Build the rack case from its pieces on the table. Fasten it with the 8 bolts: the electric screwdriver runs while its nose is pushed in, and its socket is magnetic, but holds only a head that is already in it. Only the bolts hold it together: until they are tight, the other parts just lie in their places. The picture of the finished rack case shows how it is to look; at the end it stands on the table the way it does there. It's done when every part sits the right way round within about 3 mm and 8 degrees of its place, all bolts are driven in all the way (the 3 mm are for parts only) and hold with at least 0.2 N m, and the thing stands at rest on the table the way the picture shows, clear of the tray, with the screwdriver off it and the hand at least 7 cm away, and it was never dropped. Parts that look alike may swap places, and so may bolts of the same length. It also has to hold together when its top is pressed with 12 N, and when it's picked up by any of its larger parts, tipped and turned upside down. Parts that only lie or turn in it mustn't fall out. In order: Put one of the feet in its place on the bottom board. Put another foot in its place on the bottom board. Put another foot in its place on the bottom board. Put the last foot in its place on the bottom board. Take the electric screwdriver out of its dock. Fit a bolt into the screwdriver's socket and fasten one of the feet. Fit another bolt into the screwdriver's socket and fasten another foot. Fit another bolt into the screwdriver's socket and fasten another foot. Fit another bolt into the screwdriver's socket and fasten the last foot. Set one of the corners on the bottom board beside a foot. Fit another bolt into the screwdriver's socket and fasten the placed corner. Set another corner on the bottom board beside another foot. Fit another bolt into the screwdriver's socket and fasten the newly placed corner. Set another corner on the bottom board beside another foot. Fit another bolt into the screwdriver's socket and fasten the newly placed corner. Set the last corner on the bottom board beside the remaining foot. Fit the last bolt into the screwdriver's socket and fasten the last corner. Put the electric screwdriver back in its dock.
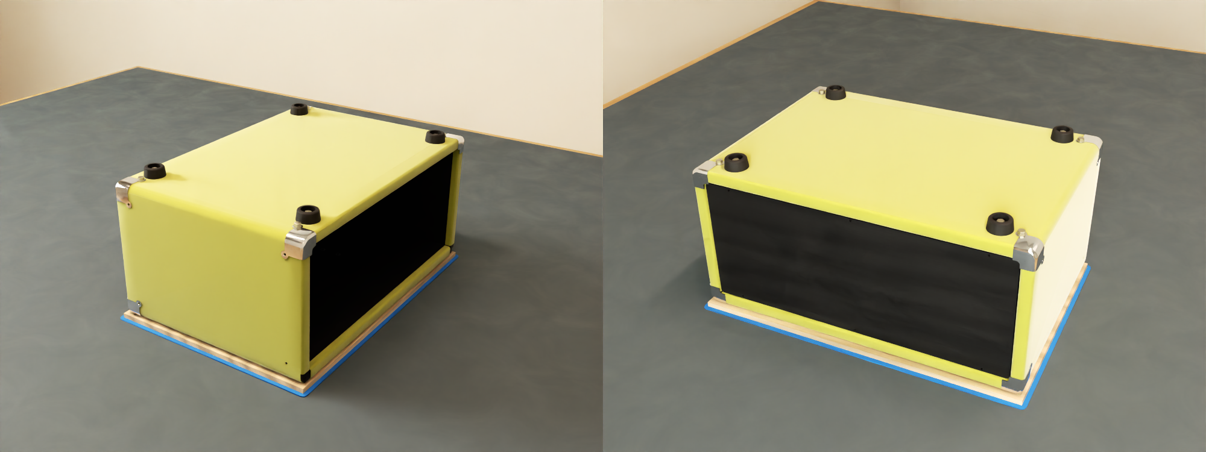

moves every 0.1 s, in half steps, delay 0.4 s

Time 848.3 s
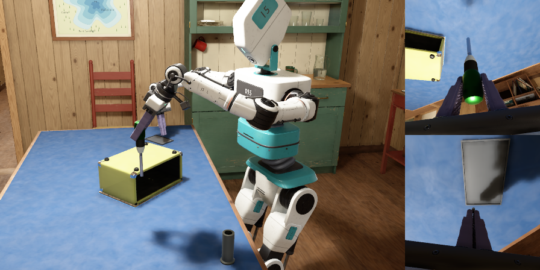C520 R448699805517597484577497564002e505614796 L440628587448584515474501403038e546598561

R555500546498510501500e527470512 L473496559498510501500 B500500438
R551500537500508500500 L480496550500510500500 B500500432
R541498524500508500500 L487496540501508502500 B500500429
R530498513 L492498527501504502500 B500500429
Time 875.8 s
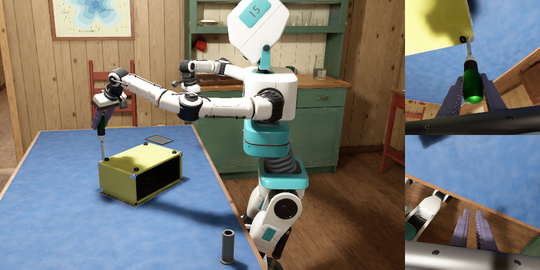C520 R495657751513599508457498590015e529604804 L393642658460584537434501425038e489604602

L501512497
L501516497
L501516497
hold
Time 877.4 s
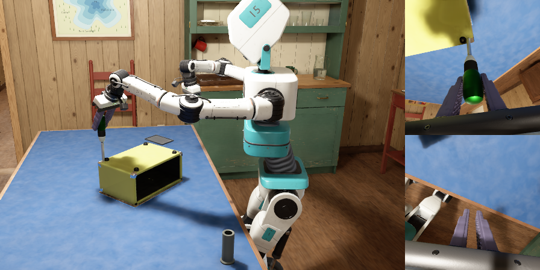C520 R495657751513599508457498590015e529604804 L393643658459583537434501425038e489605602

hold
hold
hold
hold
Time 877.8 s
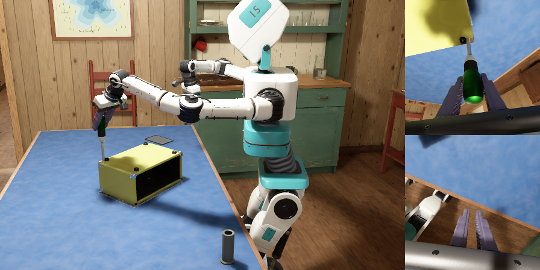C520 R495657751513599508457498590015e529604804 L393643658459583537434501425038e489605602

hold
hold
hold
hold
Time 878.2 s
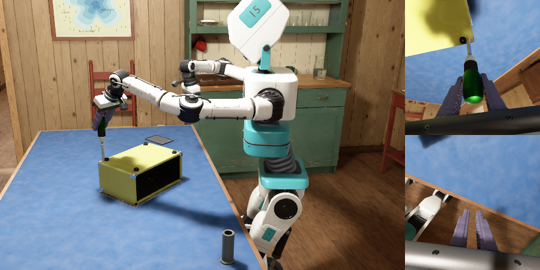C520 R495657751513599508457498590015e529604804 L393643658459584537434501425038e489605602

L500510500
hold
hold
hold
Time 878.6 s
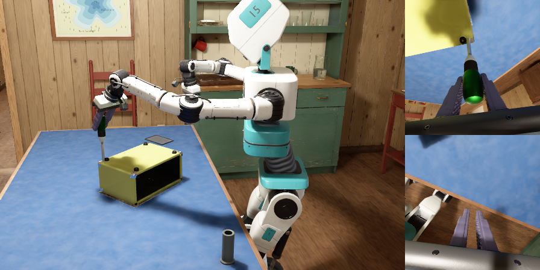C520 R495657751513599508457498590015e529604804 L393643658459584537434501425038e489605602

L501510497
hold
hold
hold
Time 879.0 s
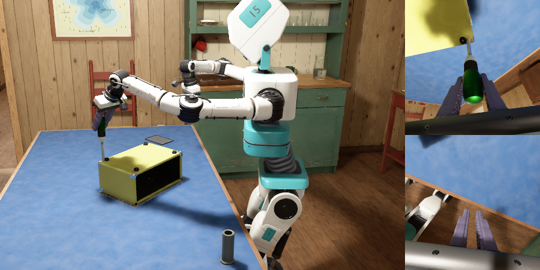C520 R495657751513599508457498590015e529604804 L393643658459584537434501425038e489605602

hold
hold
hold
L502510499
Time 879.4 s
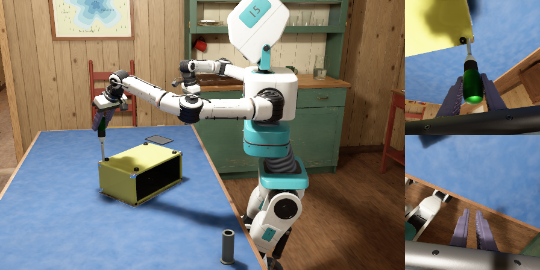C520 R495657751513599508457498590015e529604804 L393643658459584537434501425038e489605602

hold
hold
hold
hold
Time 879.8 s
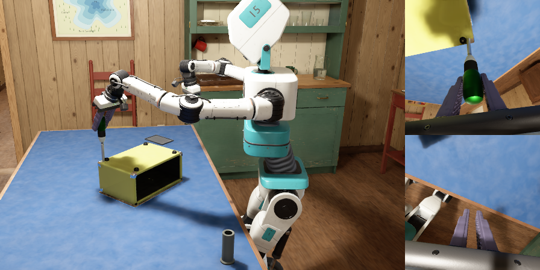C520 R495657751513599508457498590015e529604804 L393643658459584537434501425038e489605602

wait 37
L500506500
L500500500
L502494499
L502482499
L502466499
L502450499
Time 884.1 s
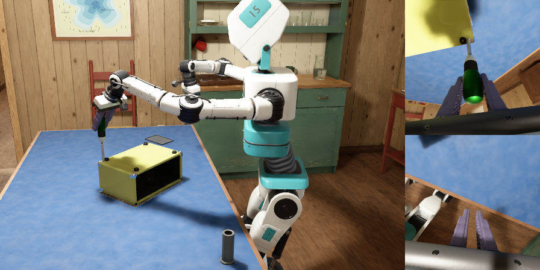C520 R495657751513599508457498590015e529604804 L393643658459584537434501425038e489605602

L502450504
L500460500
L500472500
L500482500
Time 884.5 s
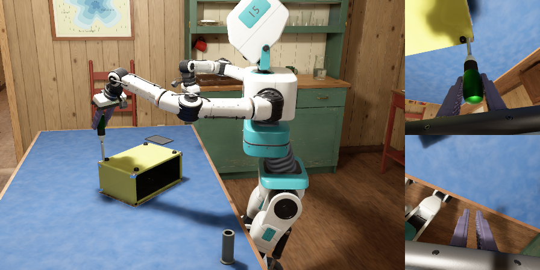C520 R495657751513599508457498590015e529604804 L393639657461584537434502425038e488601604

hold
hold
hold
hold
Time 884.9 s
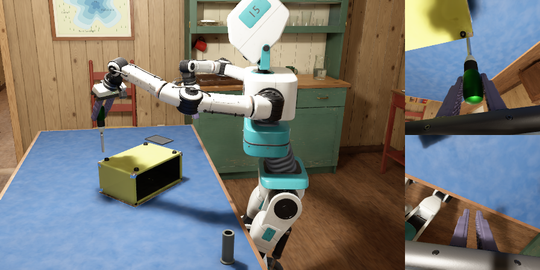C520 R495657751513599508457498590015e529604804 L393632658460584537434502425038e488598606

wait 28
L500496500
L500490500
L502484499
L502476499
L503474501
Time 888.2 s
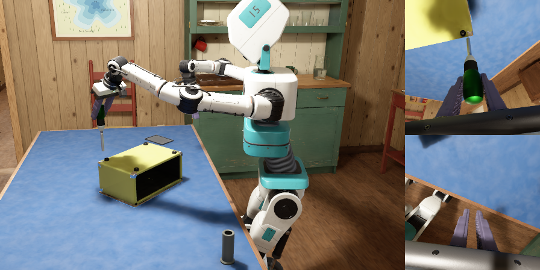C520 R495657751513599508457498590015e529604804 L393631658460584537434502425038e488598607

L503478501
L500484500
hold
hold
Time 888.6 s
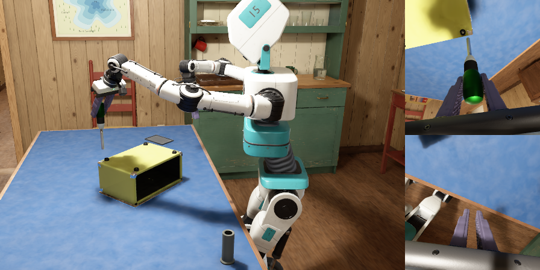C520 R495657751513599508457498590015e529604804 L393627657460584537434502425038e489595608

hold
hold
hold
B500500502
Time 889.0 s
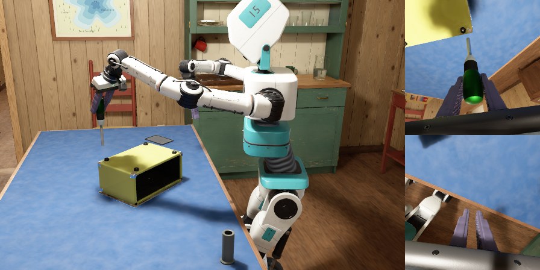C520 R495657751513599508457498590015e529604804 L393625658460584537434502425038e489594609

R498500496500498500500 L502498490 B500500510
R489500485500496500500 L504498470500496500500e505500465 B500500523
R479500472500492500500e471500478 L510498441500492500500 B500500537
R477500462502488499500 L516498426503490501500 B500500550
R479500461502488499500 L520500426502490499500 B500500560
R480498465501490502500 L521496438500490500500 B500500567
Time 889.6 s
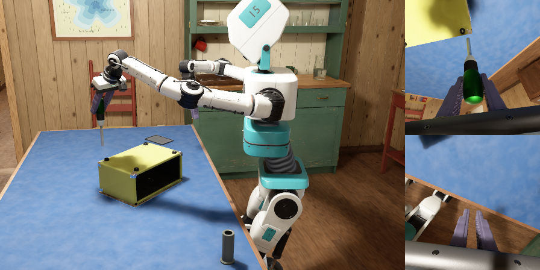C520 R493657748513599508454499589015e524603801 L394625653459584535436501423038e491594603

R488500472499492503500 L522496456500492500500 B500500570
R494500481 L518498471500496500500 B500500571
R497498493500498500500 L509498485 B500500569
R501500502500500500500 L499498503 B500500563
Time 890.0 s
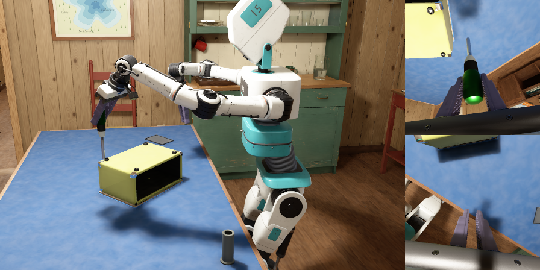C520 R479657725511599512434498575015e497603781 L405625608452584525456502410038e513597576

R503500512498502501500 L488496518500502500500 B500500554
R504500524498506501500 L478496534500504500500 B500500543
R504500533500508500500 L466498543499508498500e470484532 B500500530
R504500540500510500500 L457498551497510499500 B500500516
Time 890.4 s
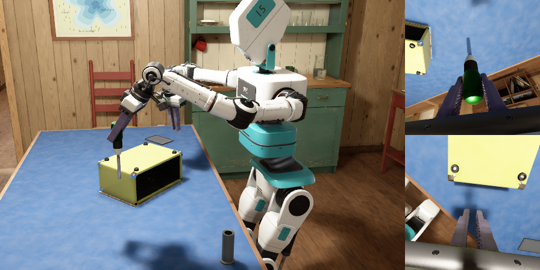C520 R471657698508599514418498557015e477603759 L429625567447584513479502402038e538598561

R505500546500512500500 L453496557498510501500
R506500543500510500500 L457498556500510500500
R504500529500508500500 L469496540500508500500
R504500514 L486496517
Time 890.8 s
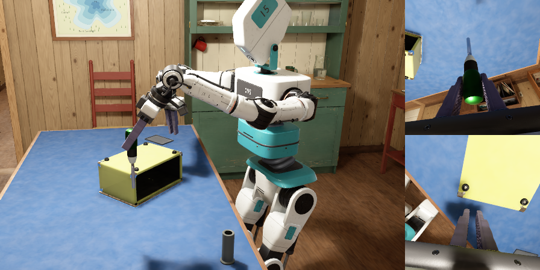C520 R470657690506599515414498551015e472604755 L437625556447584509486502401038e543595564

L497498503
hold
L501498502
R499500503 L499498503
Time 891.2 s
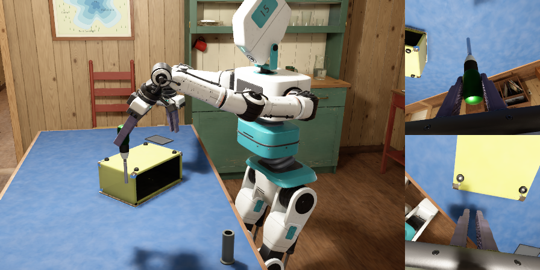C520 R471657698507599514418498557015e474604761 L429625567448584512480502402038e536593572

hold
hold
hold
hold
